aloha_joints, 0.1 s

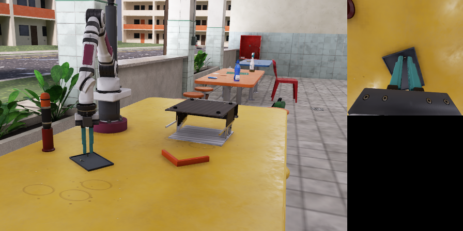R joints 71 40 111 -9 34 -27, 120 -360 786, 0 0 -100, 80 60 0, 11. Camera 773 -1317 1193, -31 92 -23, 94 33 3
[1.248, 0.703, 1.931, -0.152, 0.593, -0.472, 0.14]

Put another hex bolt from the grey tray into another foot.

[1.248, 0.715, 1.930, -0.149, 0.579, -0.453, 0.14]
